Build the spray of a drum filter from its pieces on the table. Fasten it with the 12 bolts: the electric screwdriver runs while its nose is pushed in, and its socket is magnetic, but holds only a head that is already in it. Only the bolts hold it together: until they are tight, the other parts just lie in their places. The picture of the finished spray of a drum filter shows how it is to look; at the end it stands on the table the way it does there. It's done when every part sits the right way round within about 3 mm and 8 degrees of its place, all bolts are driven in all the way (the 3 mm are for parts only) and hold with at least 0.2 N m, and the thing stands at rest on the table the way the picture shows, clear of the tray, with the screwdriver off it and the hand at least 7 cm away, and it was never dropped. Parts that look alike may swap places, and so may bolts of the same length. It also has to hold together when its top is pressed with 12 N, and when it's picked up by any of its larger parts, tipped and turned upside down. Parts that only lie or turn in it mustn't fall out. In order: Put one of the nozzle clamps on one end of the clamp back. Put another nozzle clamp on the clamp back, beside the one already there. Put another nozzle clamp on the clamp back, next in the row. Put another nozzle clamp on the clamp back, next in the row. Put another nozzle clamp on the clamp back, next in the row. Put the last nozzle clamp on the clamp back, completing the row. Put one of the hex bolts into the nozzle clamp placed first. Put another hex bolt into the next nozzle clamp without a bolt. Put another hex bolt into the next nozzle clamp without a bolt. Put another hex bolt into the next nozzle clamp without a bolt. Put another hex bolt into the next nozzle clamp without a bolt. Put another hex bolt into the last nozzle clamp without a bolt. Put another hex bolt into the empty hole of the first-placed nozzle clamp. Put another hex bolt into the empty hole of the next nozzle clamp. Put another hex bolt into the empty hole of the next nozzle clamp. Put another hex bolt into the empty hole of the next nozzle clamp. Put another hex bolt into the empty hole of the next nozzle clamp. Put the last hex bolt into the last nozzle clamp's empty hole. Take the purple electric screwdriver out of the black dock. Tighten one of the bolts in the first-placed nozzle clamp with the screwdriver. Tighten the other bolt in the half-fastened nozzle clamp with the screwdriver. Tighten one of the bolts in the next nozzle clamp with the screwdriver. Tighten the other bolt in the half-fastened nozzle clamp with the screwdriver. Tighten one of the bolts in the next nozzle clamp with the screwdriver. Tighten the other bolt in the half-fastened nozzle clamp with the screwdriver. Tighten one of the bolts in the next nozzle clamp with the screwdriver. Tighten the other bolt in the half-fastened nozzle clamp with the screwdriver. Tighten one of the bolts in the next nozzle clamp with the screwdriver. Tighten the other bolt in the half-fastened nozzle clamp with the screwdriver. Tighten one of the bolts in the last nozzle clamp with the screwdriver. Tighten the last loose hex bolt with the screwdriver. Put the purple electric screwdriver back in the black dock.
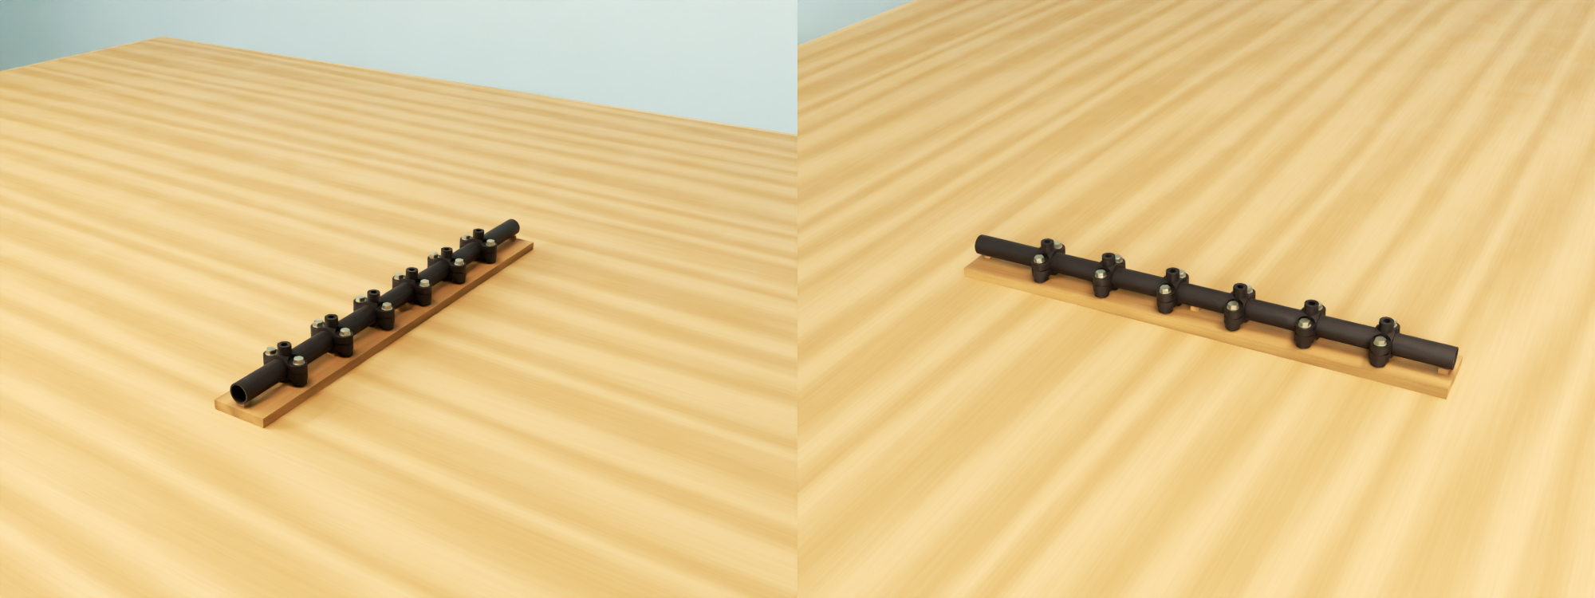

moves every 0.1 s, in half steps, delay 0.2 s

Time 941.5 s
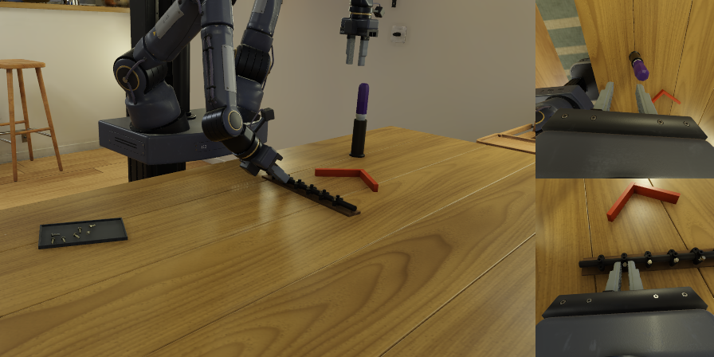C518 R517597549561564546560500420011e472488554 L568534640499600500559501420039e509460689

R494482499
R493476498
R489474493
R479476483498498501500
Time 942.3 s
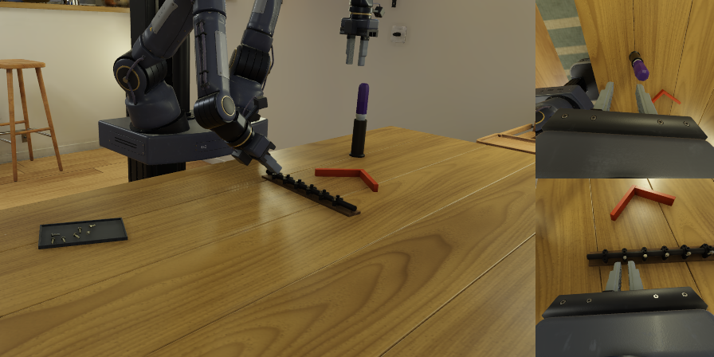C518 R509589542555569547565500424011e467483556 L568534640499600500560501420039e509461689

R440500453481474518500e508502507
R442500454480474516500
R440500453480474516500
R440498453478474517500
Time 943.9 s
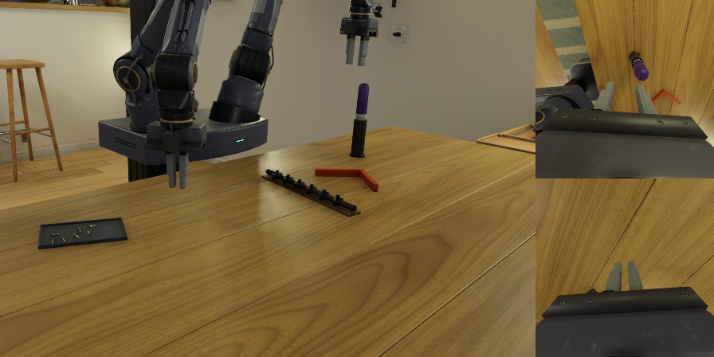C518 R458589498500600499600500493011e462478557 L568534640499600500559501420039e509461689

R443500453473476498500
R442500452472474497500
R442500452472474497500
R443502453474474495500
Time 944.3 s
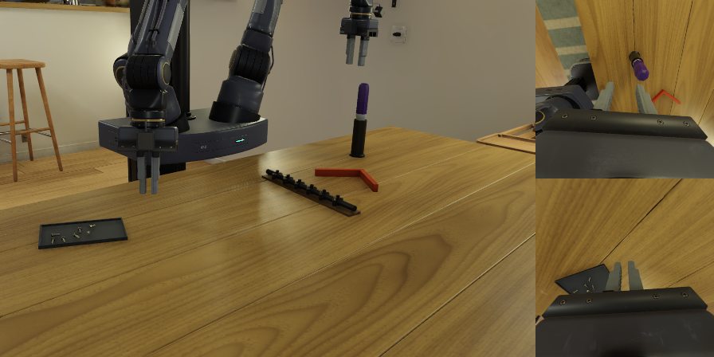C518 R445589487504598479599499513011e449474552 L568534640499600500559501420039e509461689

R444504455475476494500e403496467
R446506456477478493500e401504468
R448508459478478492500e397512469
R445512459482482494500
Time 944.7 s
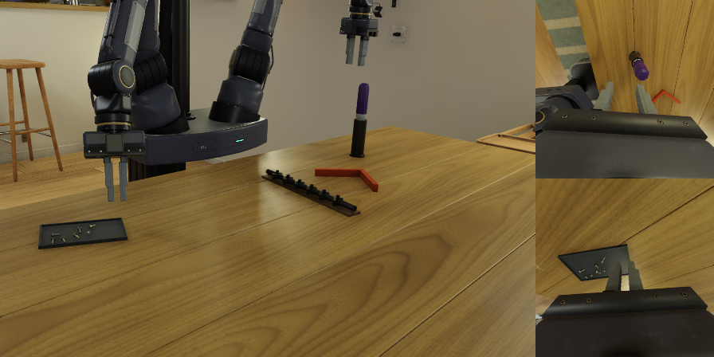C518 R433591477513592463595499531011e428473545 L568534640499600500560501420039e509461689

R446518461486486495500
R459516471490492497500
R474510482
R489504493
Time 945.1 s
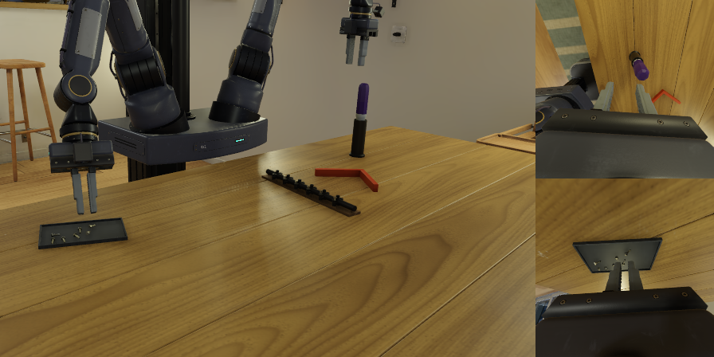C518 R422594469520587455591500541011e410478539 L568534640499600500559501420039e509460689

hold
hold
hold
hold
hold
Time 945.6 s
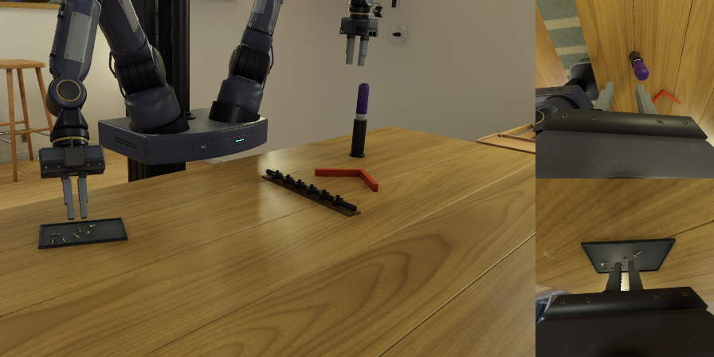C518 R421595467520587454591500541011e409479538 L568534640499600500559501420039e509460689

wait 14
R500504500500502500500
R503510498500506500500
R503514495499508498500
R503514495499508498500
R502512496
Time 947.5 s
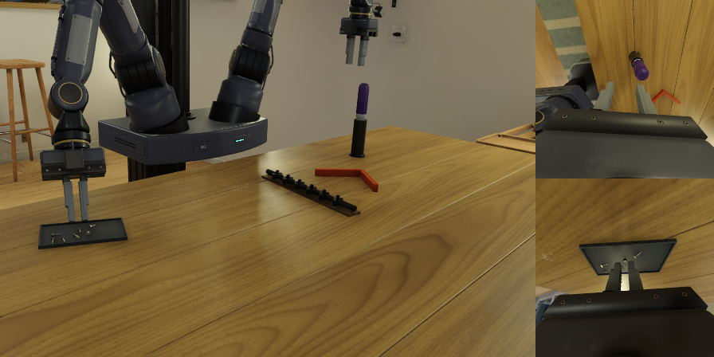C518 R422597467519586454593500538011e409481537 L568534640499600500559501420039e509460689

R502508496
R500506497
R502504499
hold
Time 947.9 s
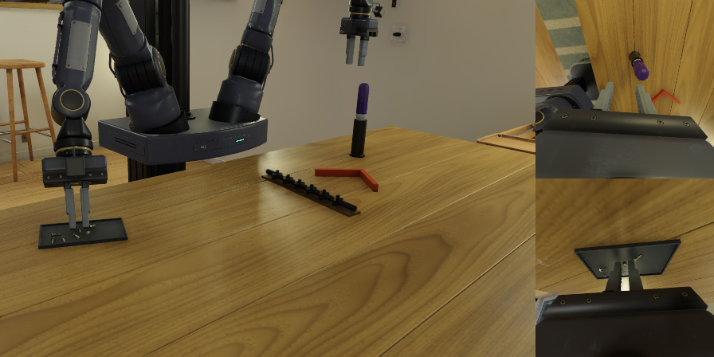C518 R422600465518586453593500536011e409483535 L568534640499600500559501420039e509460689

hold
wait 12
R500502503502500499489
hold
hold
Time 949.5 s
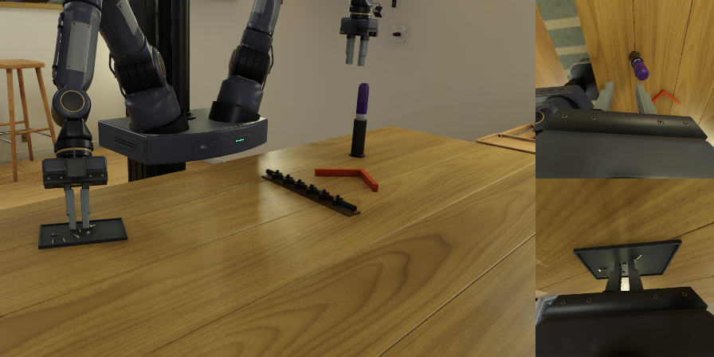C518 R422600465518586453593499536012e409483535 L568534640499600500559501420039e509460688

hold
hold
hold
hold
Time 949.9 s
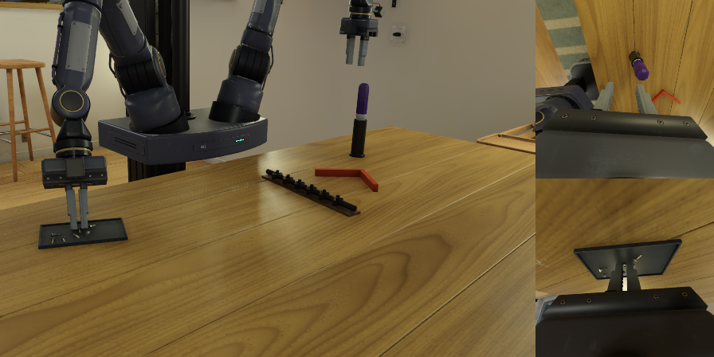C518 R422600465519586453593499536006e409483535 L568534640499600500559501420039e509460688

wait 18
R500496503
R500488503
R503478508
R509470515501502502500
R528462529507506502500
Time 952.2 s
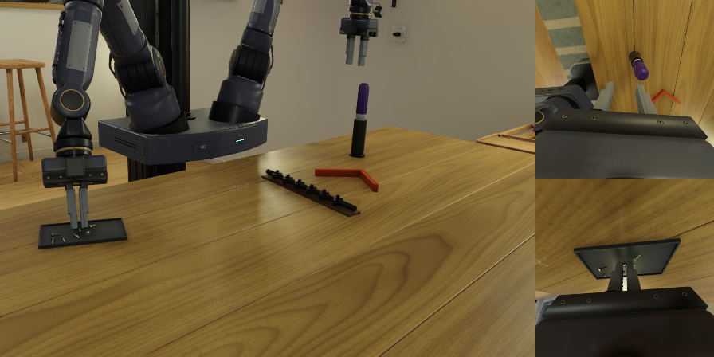C518 R422598465519587454593499536006e411481536 L568534640499600500560501420039e509461689

R544458544514512505500e582460543
R550466555519518508500
R549480556523524507500e608482540
R551486556526526508500
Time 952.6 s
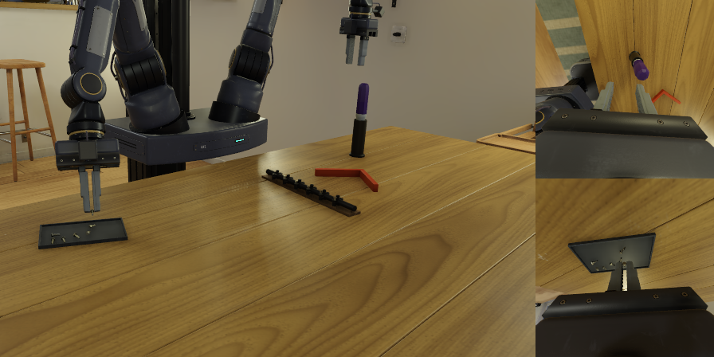C518 R430590473514590459595499530006e427474545 L568534640499600500560501420039e509461689

R547490554528526506500
R551490556528528506500
R553494558528528503500
R554498559528526501500
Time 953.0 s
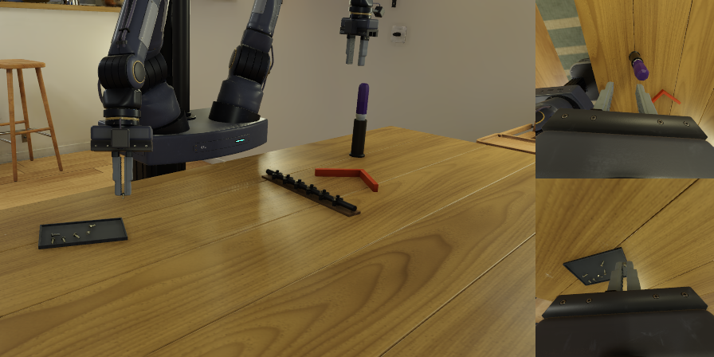C518 R440588485503597476599500510006e448473553 L568534640499600500559501420039e509461689

R553500558528526501500
R551500556527526499500
R554498557528526496500
R554498557528524493500
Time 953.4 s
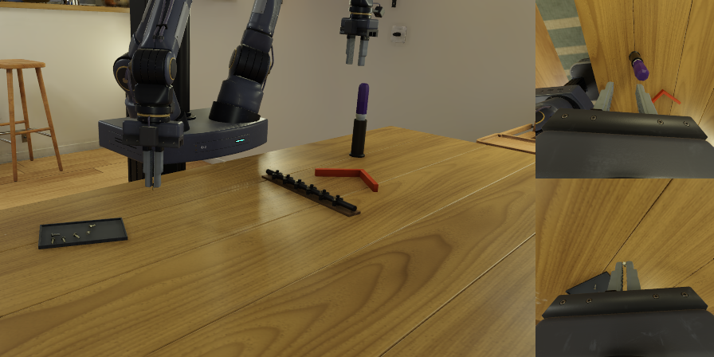C518 R453587498498600497599501490006e460476558 L568534640499600500559501420039e509461689

R554498557528526493500
R553498555527526492500e518510504
R553498555527524492500
R551498556525526490500
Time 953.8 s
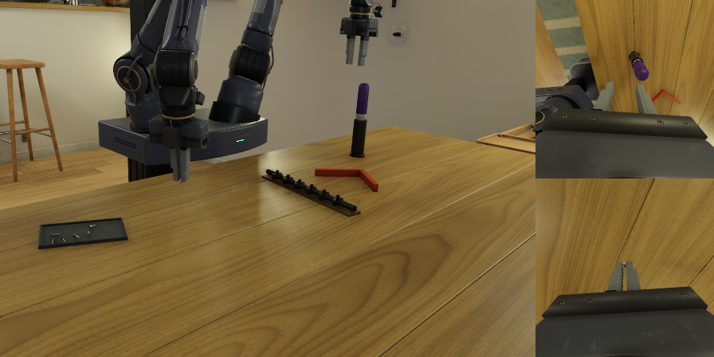C518 R465587510504598517595502470006e464478559 L568534640499600500559501420039e509461689

R550498555526526488500
R550498555525526486500
R550500555525526486500
R551502556525526486500e501502494
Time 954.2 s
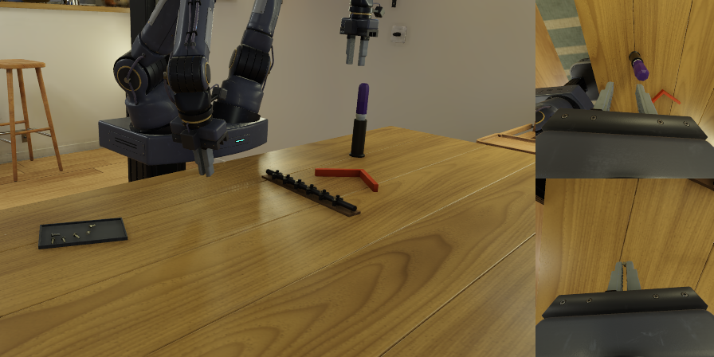C518 R476587522516593534588502453006e464478559 L568534640499600500559501420039e509461689

R549502556523526484500
R549502556522526483500
R550504555521526481500
R553504558521526481500e501504494
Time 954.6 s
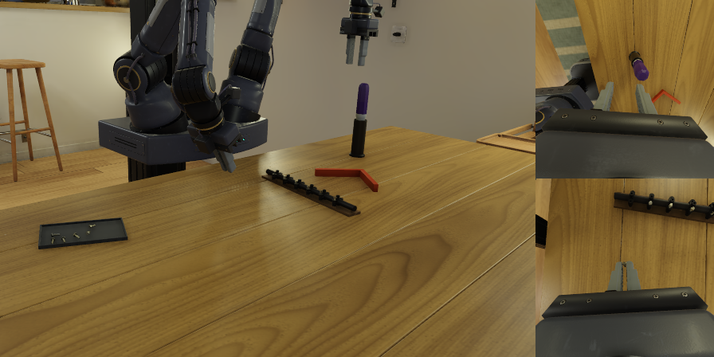C518 R488587534534582545577503436006e463479557 L568534640499600500559501420039e509460689

R552504561518526481500
R550510557515520483500
R547518550510514487500
R537518537505508494500
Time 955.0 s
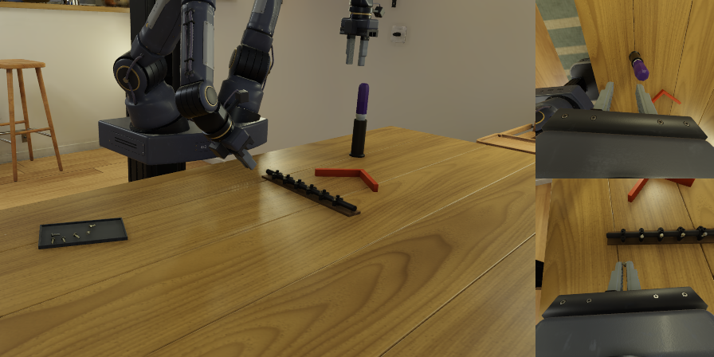C518 R500589547554569548564504423006e463480556 L568534640499600500559501420039e509461689

R521512524500504497500
R510506513
hold
R498500501
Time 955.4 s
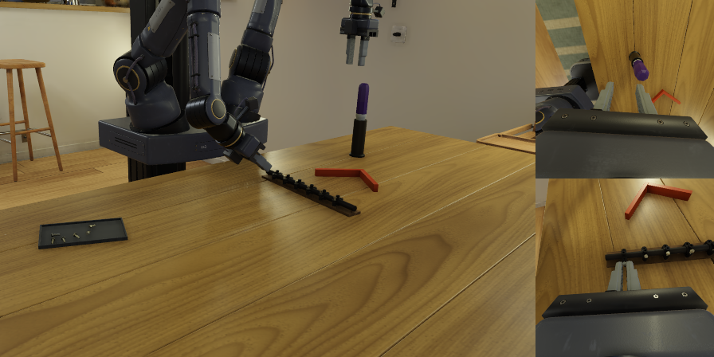C518 R507592555560565547560503420006e465482556 L568534640499600500559501420039e509461689

hold
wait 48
R502500503e508504504
R504500505
R505502506
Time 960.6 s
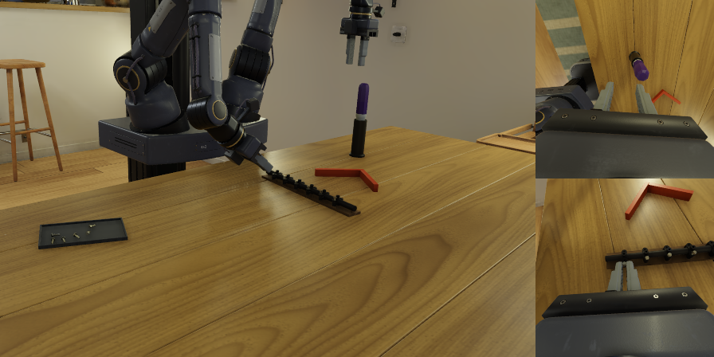C518 R508593555560565547560503420006e466482556 L568534640499600500559501420039e509460689

R506502508
R506502508
R506502508
R508504507
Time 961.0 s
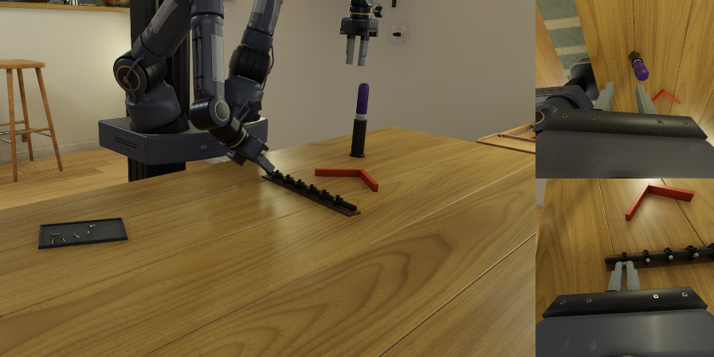C518 R509593556560565547560503420006e467482557 L568534640499600500559501420039e509460689

R506504505
R502506503
R500506503
R498504501
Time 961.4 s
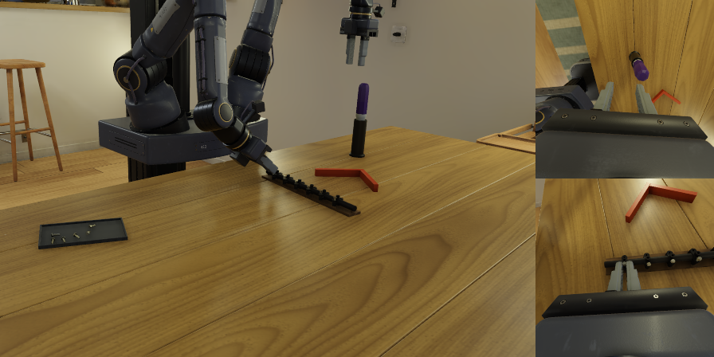C518 R511594557559565547560503420006e468483557 L568534640499600500559501420039e509460689

R497504500
R499504498
R499504498500500500500
hold
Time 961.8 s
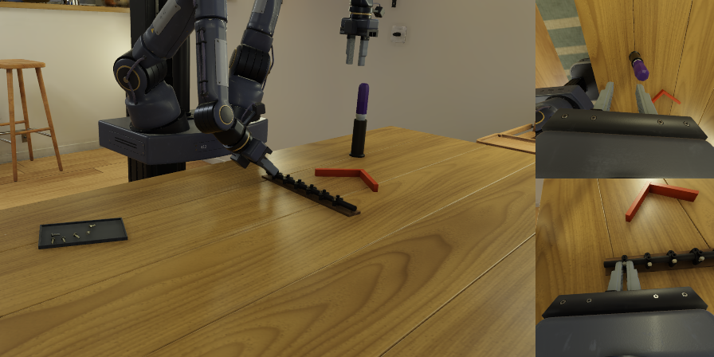C518 R511595558560565547560503420006e469484556 L568534640499600500559501420039e509460689

hold
hold
hold
hold
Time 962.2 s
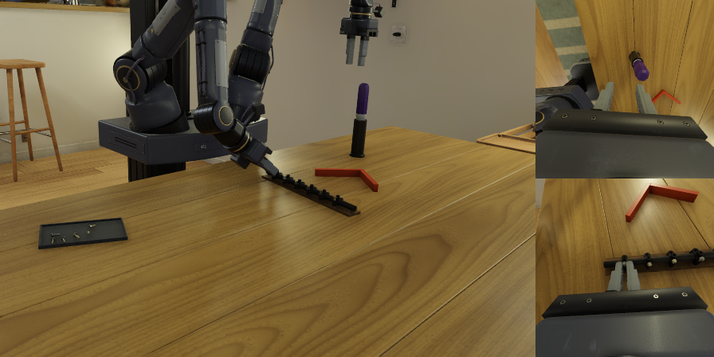C518 R511595558560564548560503420006e469484556 L568534640499600500559501420039e509460689

hold
hold
hold
hold
hold
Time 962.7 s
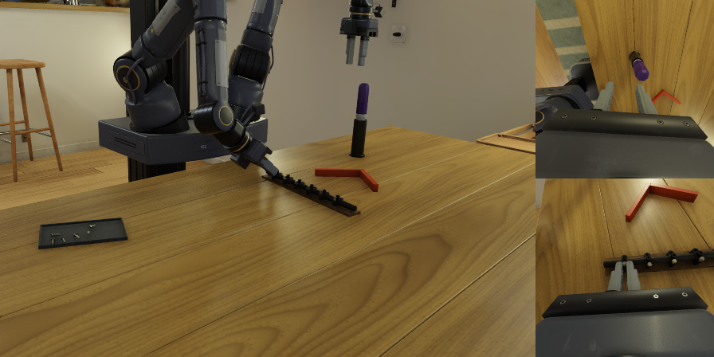C518 R511595557560564548560503420006e469484556 L568534640499600500559501420039e509460689

hold
R497502500
hold
R497500500
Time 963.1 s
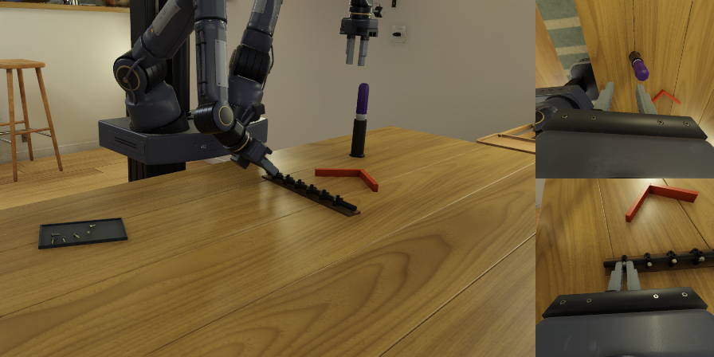C518 R511595557560564548560503420006e469484556 L568534640499600500559501420039e509460689

hold
hold
R499500498
R500500500
